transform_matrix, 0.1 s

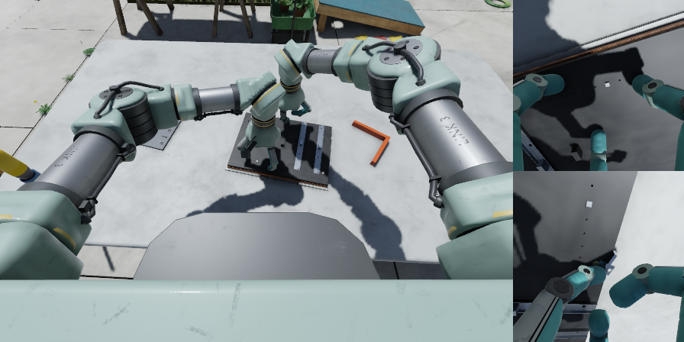R 654 -108 799, 14 -8 -99, 84 -51 16, 10, tips 0 0 146, 17 10 108, -17 10 109. L 495 -19 798, 0 -1 -100, 1 100 -1, 76, tips 0 46 146, 40 -23 147, -40 -23 146. Base. Head 0 59. Camera 92 0 1369, 52 0 -85, 0 -100 0
right matrix: 0.518 0.845 0.137 0.654 0.856 -0.512 -0.076 -0.108 0.006 0.157 -0.988 0.799; gripper: 0.010; thumb: 0.000 0.000 0.146; index: 0.017 0.010 0.108; middle: -0.017 0.010 0.109
left matrix: -1.000 0.009 0.001 0.495 0.009 1.000 -0.010 -0.019 -0.001 -0.010 -1.000 0.798; gripper: 0.076; thumb: 0.000 0.046 0.146; index: 0.040 -0.023 0.147; middle: -0.040 -0.023 0.146
base: 0.000 0.000 0.000
head: 0.000 1.021

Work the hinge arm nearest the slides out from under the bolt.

right matrix: 0.517 0.845 0.138 0.656 0.856 -0.510 -0.081 -0.111 0.002 0.160 -0.987 0.792; gripper: 0.011; thumb: 0.000 -0.001 0.147; middle: -0.016 0.010 0.109
left matrix: -1.000 0.009 -0.001 0.496 0.009 1.000 -0.009 -0.019 0.001 -0.009 -1.000 0.798; thumb: 0.000 0.046 0.147; index: 0.040 -0.023 0.146
